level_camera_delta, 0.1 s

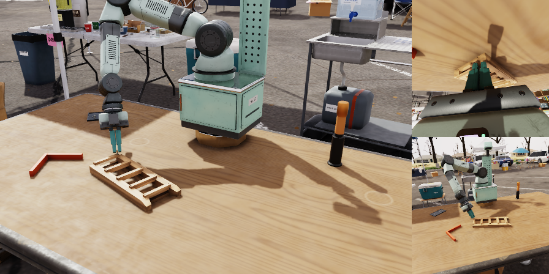R -304 570 1201, 13 86 -50, 97 0 25, 6. Camera 616, 0 40 92, 100 0 0

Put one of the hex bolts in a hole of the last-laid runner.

R500501500500500500494
